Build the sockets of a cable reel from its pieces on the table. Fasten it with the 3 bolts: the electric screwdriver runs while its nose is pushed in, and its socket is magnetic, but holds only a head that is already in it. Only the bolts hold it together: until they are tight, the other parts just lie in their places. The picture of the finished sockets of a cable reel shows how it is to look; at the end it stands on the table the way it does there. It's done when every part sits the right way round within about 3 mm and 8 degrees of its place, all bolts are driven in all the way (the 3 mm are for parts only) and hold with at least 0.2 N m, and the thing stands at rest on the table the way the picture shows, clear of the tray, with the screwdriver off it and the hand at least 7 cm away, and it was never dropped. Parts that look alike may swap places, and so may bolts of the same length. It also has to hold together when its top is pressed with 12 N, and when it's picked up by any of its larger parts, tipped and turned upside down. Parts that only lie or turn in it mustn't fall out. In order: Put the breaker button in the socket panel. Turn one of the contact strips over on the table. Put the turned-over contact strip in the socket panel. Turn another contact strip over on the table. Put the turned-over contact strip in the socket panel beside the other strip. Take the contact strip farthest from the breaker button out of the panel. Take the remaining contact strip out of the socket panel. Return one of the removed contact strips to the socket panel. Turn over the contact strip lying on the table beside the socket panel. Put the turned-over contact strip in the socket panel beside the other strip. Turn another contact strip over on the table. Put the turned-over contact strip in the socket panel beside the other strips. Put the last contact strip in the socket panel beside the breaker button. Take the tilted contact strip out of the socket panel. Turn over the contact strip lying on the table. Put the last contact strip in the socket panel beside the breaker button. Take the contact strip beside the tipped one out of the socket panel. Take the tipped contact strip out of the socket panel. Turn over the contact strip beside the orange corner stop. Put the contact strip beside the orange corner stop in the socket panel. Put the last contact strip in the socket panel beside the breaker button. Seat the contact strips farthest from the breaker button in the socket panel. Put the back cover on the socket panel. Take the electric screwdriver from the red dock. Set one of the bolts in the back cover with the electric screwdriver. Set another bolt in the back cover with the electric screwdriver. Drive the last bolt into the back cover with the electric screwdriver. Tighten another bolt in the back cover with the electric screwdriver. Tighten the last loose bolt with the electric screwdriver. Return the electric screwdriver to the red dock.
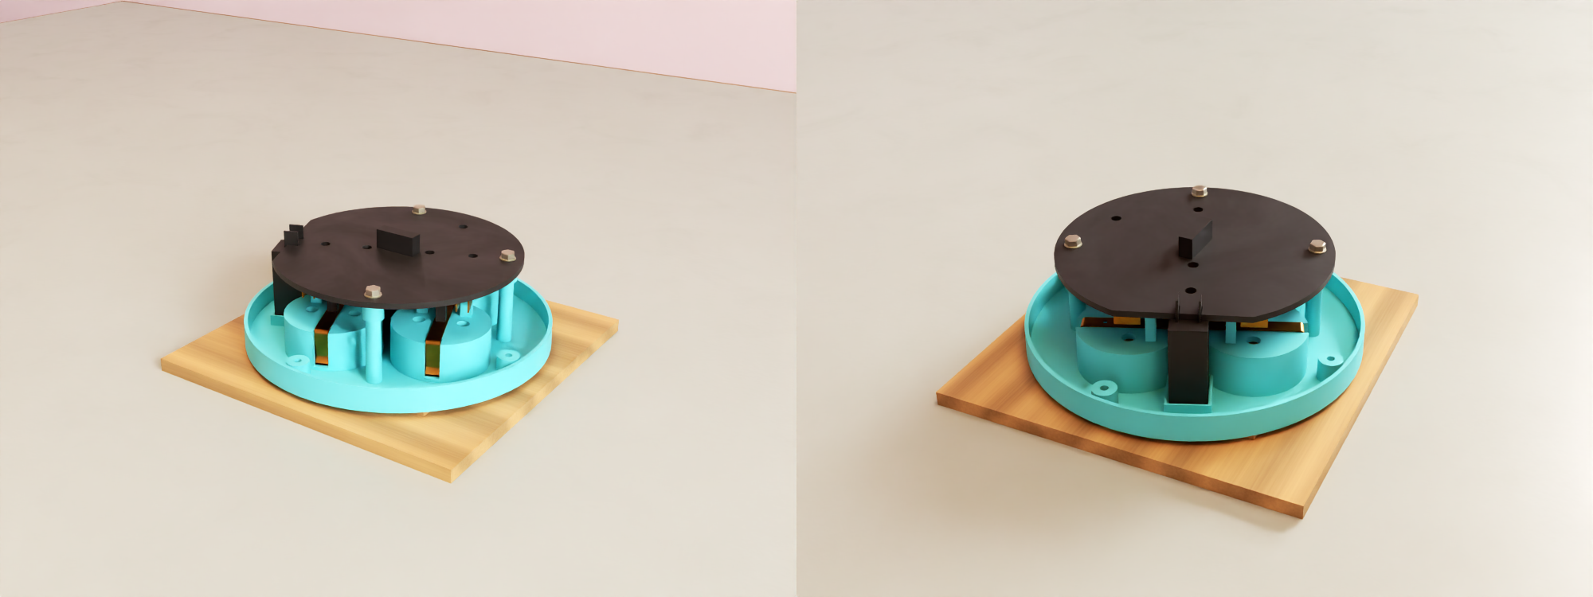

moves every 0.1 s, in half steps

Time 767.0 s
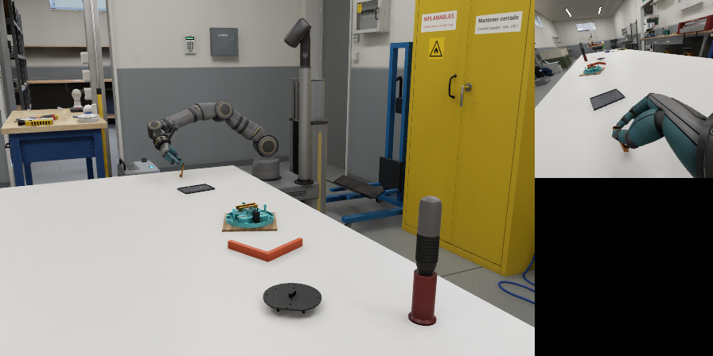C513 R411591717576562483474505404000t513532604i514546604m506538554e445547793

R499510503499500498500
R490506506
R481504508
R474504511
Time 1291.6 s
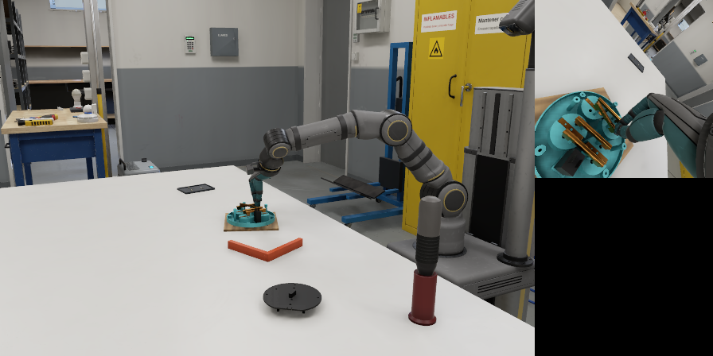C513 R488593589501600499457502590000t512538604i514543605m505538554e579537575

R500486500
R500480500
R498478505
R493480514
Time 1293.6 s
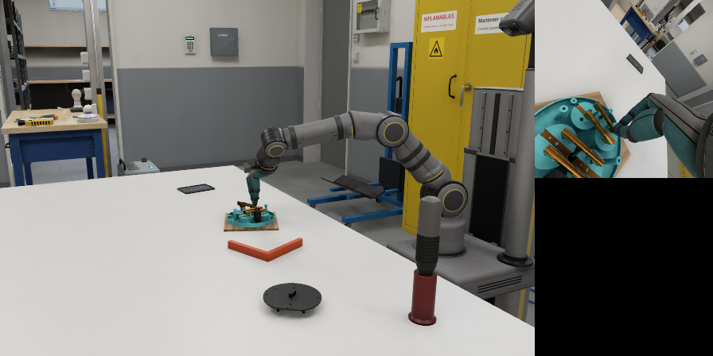C513 R486593593501600499457502590000t512538604i514543605m505538554e578538576

hold
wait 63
R500496500
R499492498
R499484498
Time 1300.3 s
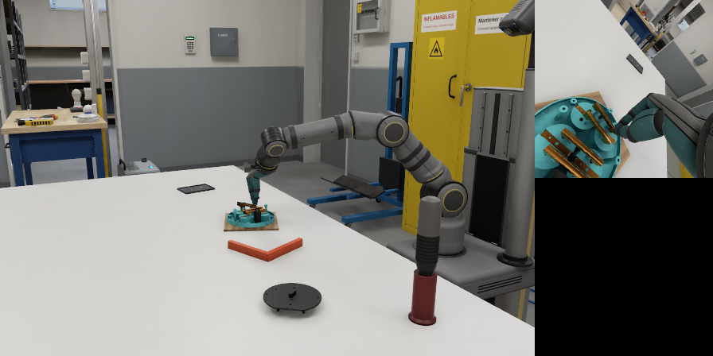C513 R486592593501600499457502590000t512538604i514543605m505538554e578538576

R499478498
R494476496498498501500
R482478492
R471484486
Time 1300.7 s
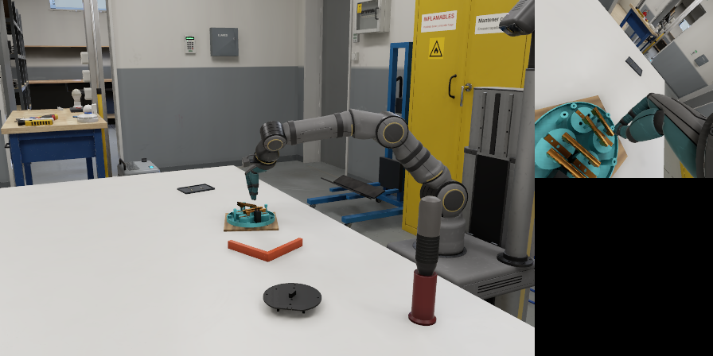C513 R485589592500600498457502590000t512538604i514543605m505538554e577539576

R460490482500500500500
R458496481
R461502483
R471508488
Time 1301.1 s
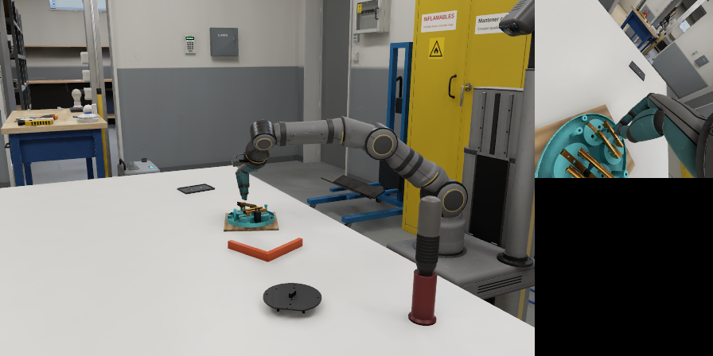C513 R478588589501600498457502590000t512538604i514543605m505538554e570546575

R485510495
R493510499
R498508501
hold
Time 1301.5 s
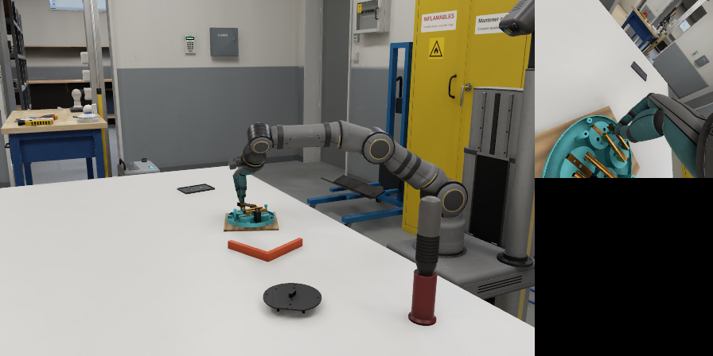C513 R477590588501600498457502590000t512538604i514543605m505538554e568549575

hold
R500502500
R498504501
R498506501
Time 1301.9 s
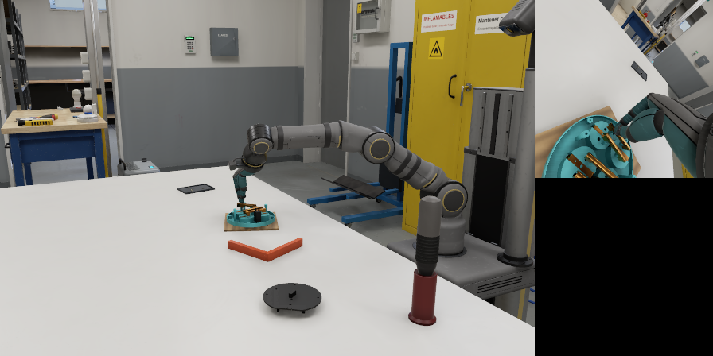C513 R477590588501600498457502590000t512538604i514543605m505538554e568549575

hold
R500502500
hold
R500496500
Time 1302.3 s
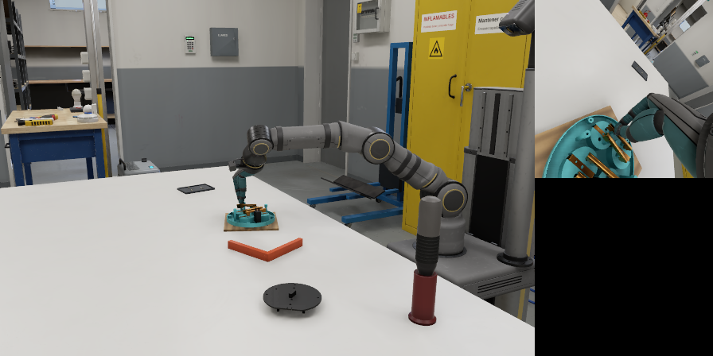C513 R477591588501600498457502590000t512538604i514543605m505538554e568549575

R500488500
R503484497
R506486489
R510490481
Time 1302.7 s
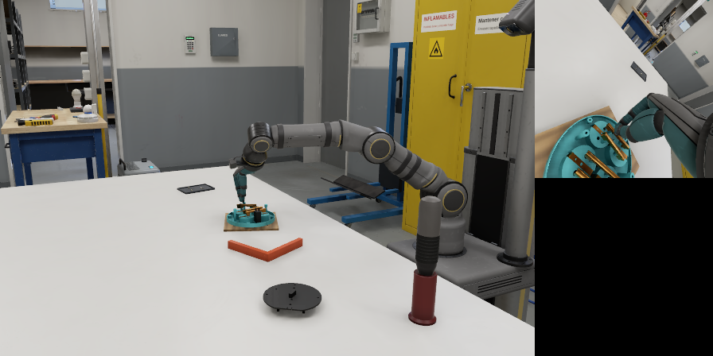C513 R477589587501600498457502590000t512538604i514543605m505538554e568549575

R510498477
R509502479
R506508487
R502508495
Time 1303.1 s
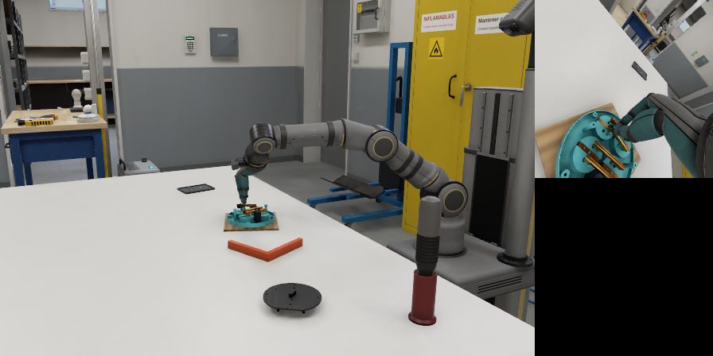C513 R479589584500600498457502590000t512538604i514543605m505538554e570547573

R500508500
R498506501
hold
R500504500
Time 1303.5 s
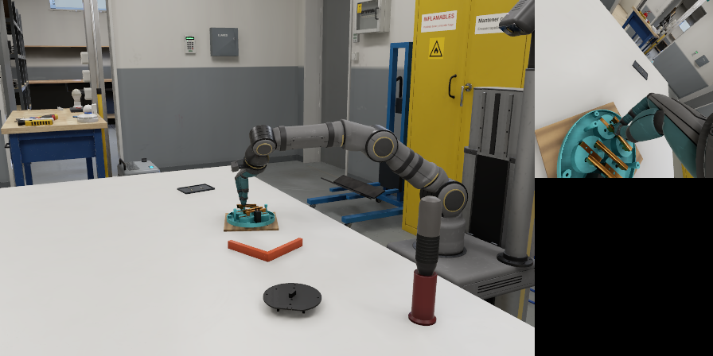C513 R479590584501600498457502590000t512538604i514543605m505538554e570547573

hold
R501502497
hold
R500498500
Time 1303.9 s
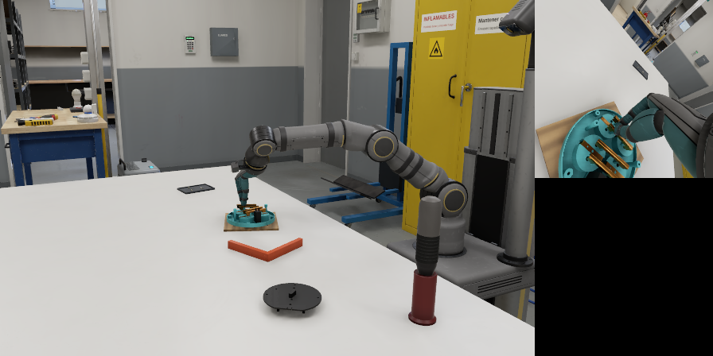C513 R479591584500600498457502590000t512538604i514543605m505538554e570547573

R501494502
R503488501
R504478498
R515476494500500504500
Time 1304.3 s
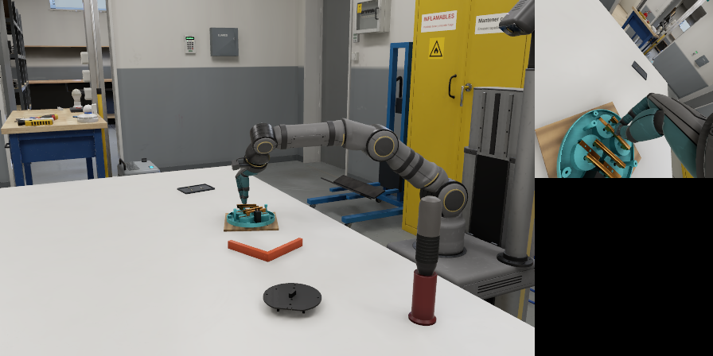C513 R479589584500600498457502590000t512538604i514543605m505538554e570547573

R533478486497500510500e546448507
R553486481494500513500
R566490477493500514500
R571492478493500514500
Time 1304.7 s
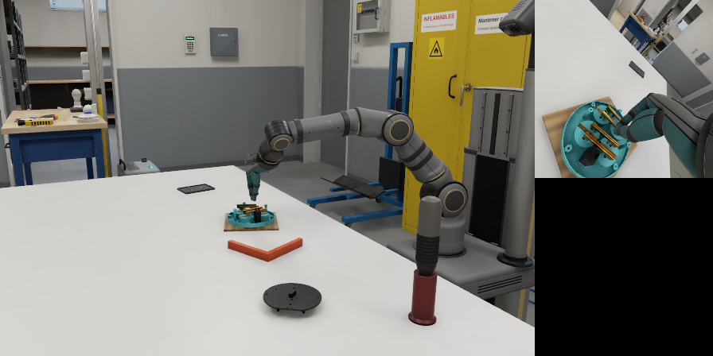C513 R487586581493600495457501590000t512538604i514543605m505538554e580537574

R571494478493500514500
R562496481493500514500
R546496486494500511500
R530498490
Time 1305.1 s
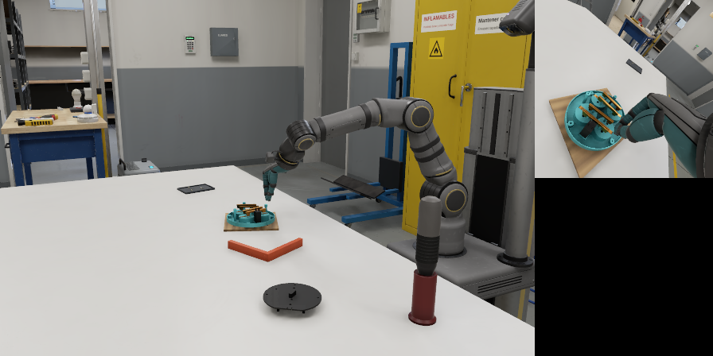C513 R497586577485598491456501590000t512538604i514543605m505538554e593529576

hold
hold
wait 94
Ri501495498
Rt501499501i500503501m500499501
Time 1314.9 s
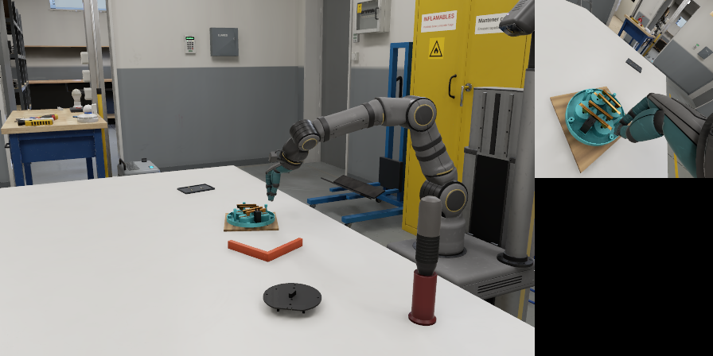C513 R498586577485598491457502590000t512538604i514543605m505538554e594528576

Rt500482503i499518503m500499503
Rt498464502i498532502m500499506
Rt500461499i499540497m500499506
Rt501472498m500498504
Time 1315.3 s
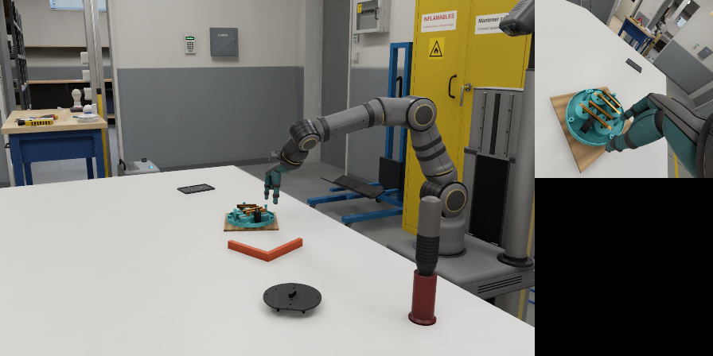C513 R498586577485598491457502590035t511508607i512574608m505536559e594528576

Rt501482496m500500503
hold
hold
hold
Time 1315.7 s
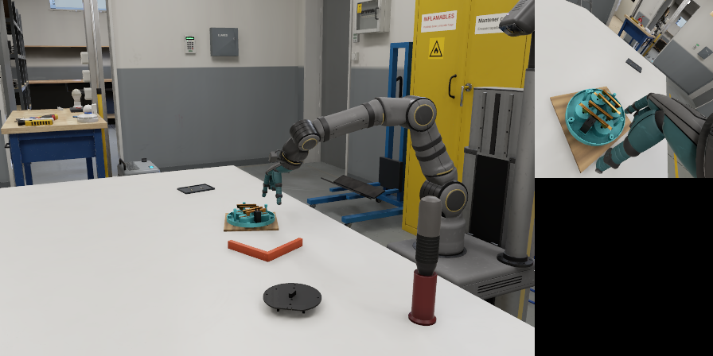C513 R498586577485598491457502590058t512491603i513585605m505536562e594528576

hold
hold
B501501500
B503507500
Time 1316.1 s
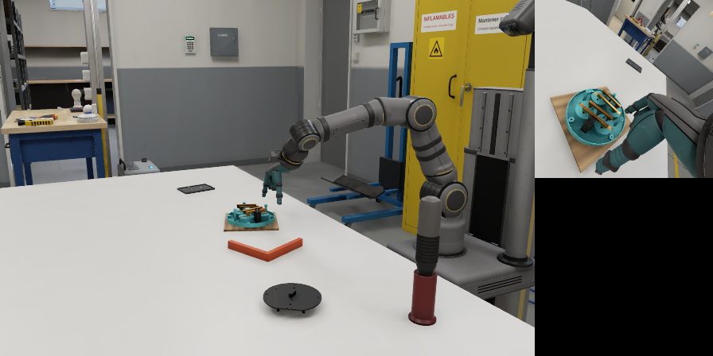C513 R498585577485598491457502590059t512490603i513585605m505536562e594528576

B508518500
B515531500
B520542500
B524550499
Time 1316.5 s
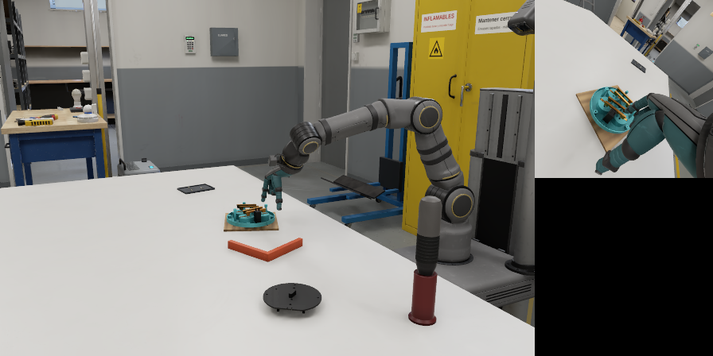C513 R498586561485598491457502590059t512490603i513586605m505536562e594528563

B527555499
B529558499
B528558500
B526556500
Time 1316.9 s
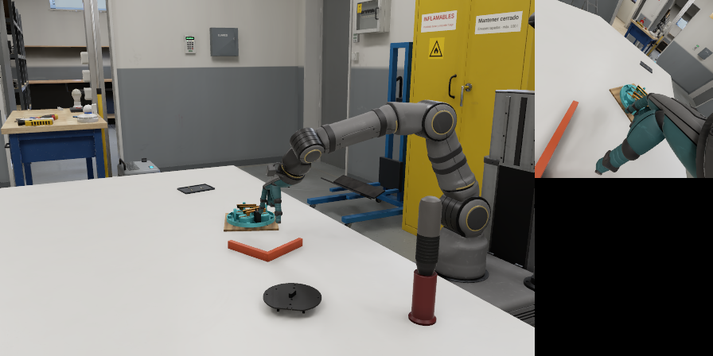C513 R496586535485598491457502590059t512490603i513586605m505536562e593528537

B524550500
B520541499
B515530499
B508518500
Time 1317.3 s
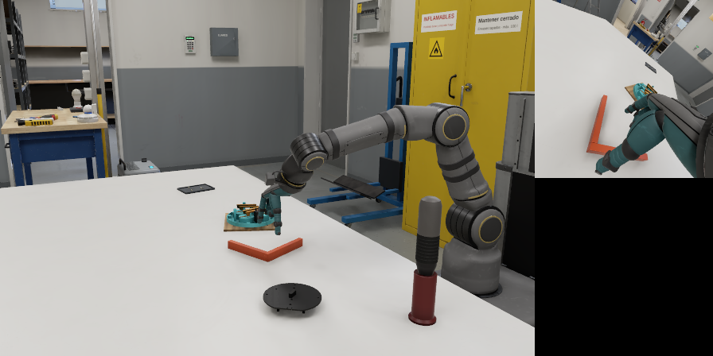C513 R496586517485598491457501590059t512490603i513586605m505536562e592528518

hold
hold
hold
hold
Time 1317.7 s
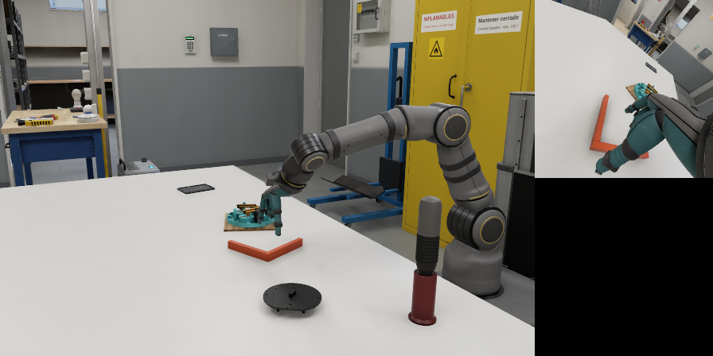C513 R496586517485598491457502590059t512490603i513587605m505536562e592528516

hold
hold
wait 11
R500500496500498500500t500507501i500496501
R501498482502494499500t500511497i500491497
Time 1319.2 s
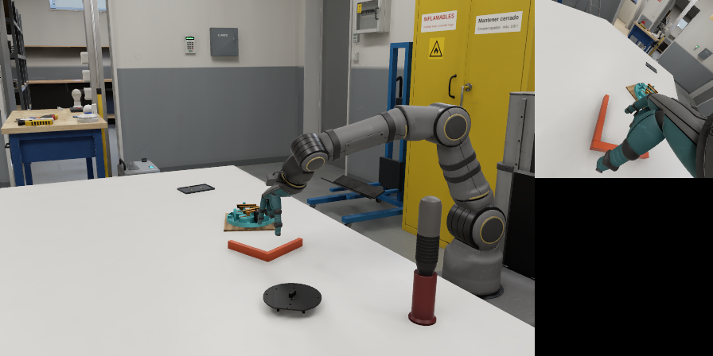C513 R496586517485598491456502590054t512494604i513584605m505536562e592528516

R505498464503490497500t500515491i500488491
R507498443505482496500t500513487i500490488
R511500422505476496500t501511490i501491489
R515502399506470493500t501511494i501490494
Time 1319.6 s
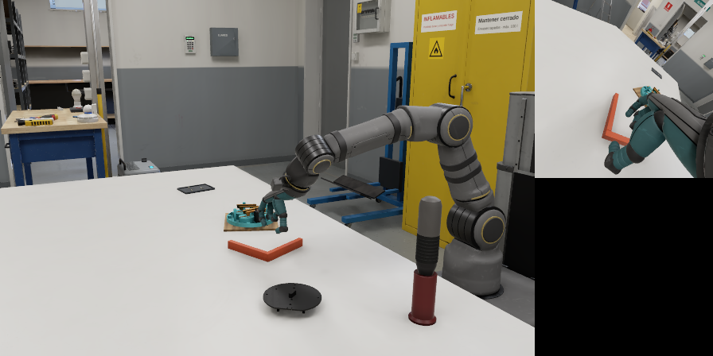C513 R497585507488599492447500585029t513511592i513568593m505536562e593528514

R521502381506466493500t501511498i501490497
R522504372508464493500t501512499i501491499
R523506372508464493500t501509500i500495500
R522504372508464493500i501495500
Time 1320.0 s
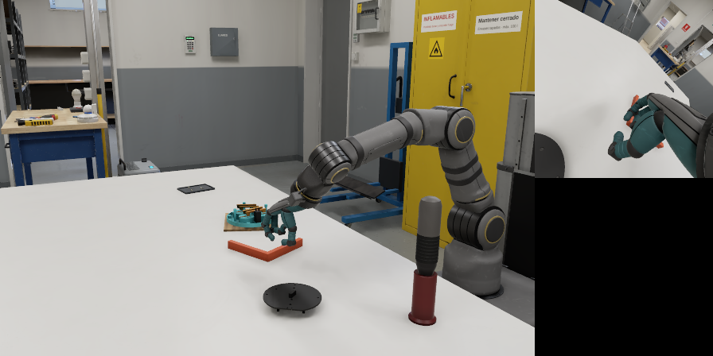C513 R501586486493600495431499573012t514523591i514558591m505536562e592529510

R521502375508464493500i500495500
R521500375508464493500t500496499i501495499
R520508384508466493500t500505497i502488495m500500498
R515524410506472493500t501515492i503482490m500500497
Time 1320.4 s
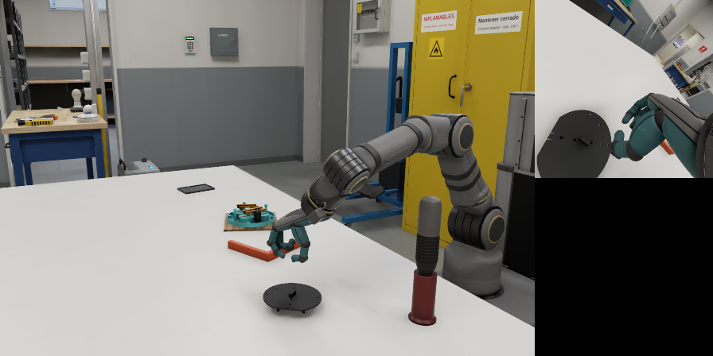C513 R505587466499600499418499557004t515526589i516548588m505536561e590532503

R510536440505478496500t502518491i503484490
R505540470501486497500t500496502i498509505m500500502
R503532490i498512506
R502520499
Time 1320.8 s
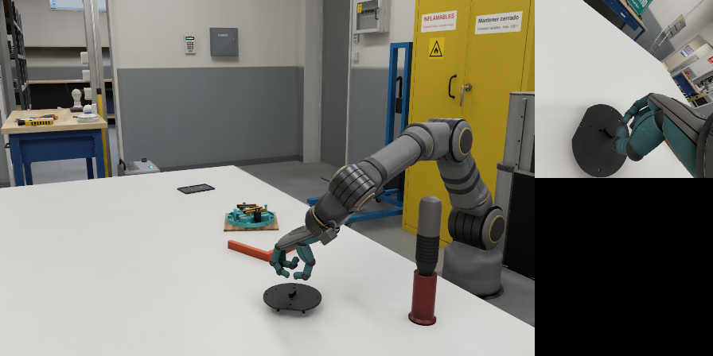C513 R506593460500600501414500550004t515528589i516552591m505536562e588534500

Rt500496502i499504501
hold
Rt500499501i499500500
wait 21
R500502500
